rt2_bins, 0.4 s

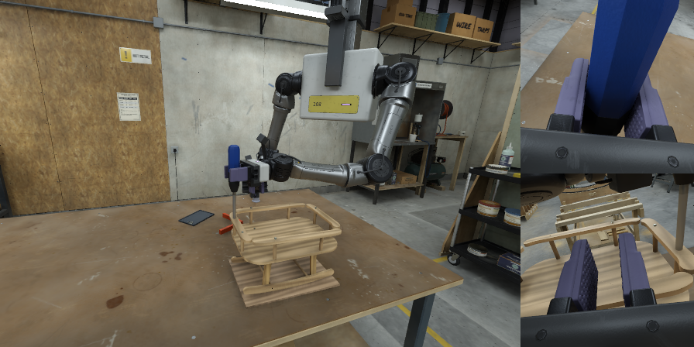R 466 -121 255, 72 67 17, 68 -74 0, 22. L 613 -121 337, 88 -47 -1, -47 -88 -1, 32. Base. Camera 1154 319 519, -82 -51 -25, -54 84 3

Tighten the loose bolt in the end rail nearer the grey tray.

0 128 128 128 128 128 128 196 129 128 127 128 128 128 201 128 128 128
